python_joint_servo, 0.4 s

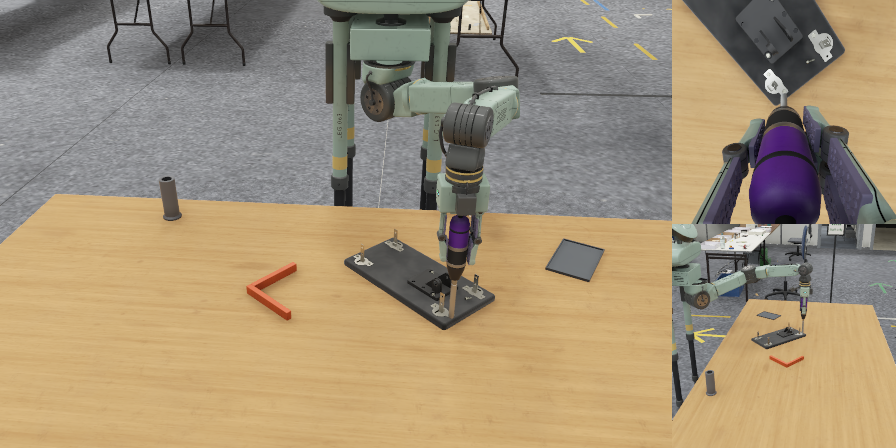R joints -48 104 85 68 -100 -100 -26, 827 145 169, 0 1 -100, -9 100 1, 36. Torso joints 603. Base. Camera 1822 23 788, -86 -9 -50, -10 100 -1
arm.servo_j([-0.841, 1.809, 1.485, 1.181, -1.752, -1.745, -0.458])
arm.gripper.move(0.036)
torso.move(0.603)
base.move(0.000, 0.000, 0.000)

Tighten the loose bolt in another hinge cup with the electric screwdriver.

arm.servo_j([-0.841, 1.811, 1.483, 1.176, -1.752, -1.749, -0.453])
arm.gripper.move(0.020)
